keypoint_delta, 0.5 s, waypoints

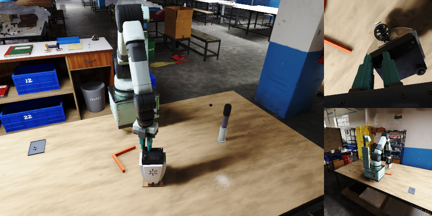R -61 629 720, 0 100 0, 95 0 -30, 20. Camera 797, 1 52 86, 100 -1 0

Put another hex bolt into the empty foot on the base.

R499497500486500504514500495
